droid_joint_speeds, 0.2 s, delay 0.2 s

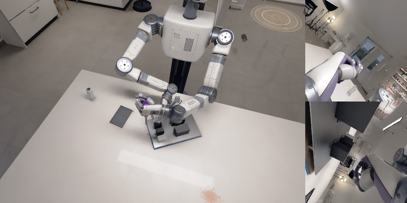R joints 74 15 -114 104 -9 -102 32, 576 -62 881, 68 -71 -20, 72 69 3, 0, tips 17 41 106, 19 54 108, 6 44 67, -10 42 60, -21 40 54. L joints 47 2 -30 73 108 -51 15, 589 -135 1092, -48 -87 5, -86 47 -21, 0, tips 38 -65 102, 20 -36 71, 5 -34 71, -9 -29 69, -22 -29 69. Torso joints 654. Base. Camera 1045 81 1784, -54 -16 -83, -30 95 2

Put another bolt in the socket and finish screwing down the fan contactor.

[-0.01, 0.03, 0.01, -0.17, -0.01, 0.19, 0.02, 1.00, 0.000, 0.000, 0.000, 0.000, 0.000, 0.000, 0.000, 0.000, 0.000, 0.000, 0.000, 0.000, 0.000, 0.000, 0.000, 0.00, 0.00, 0.00, 0.01, 0.00, 0.00, 0.01, 1.00, 0.000, 0.000, 0.000, 0.000, 0.000, 0.000, 0.000, 0.000, 0.000, 0.000, 0.000, 0.000, 0.000, 0.000, 0.000, 0.000, 0.000, 0.000, 0.00]
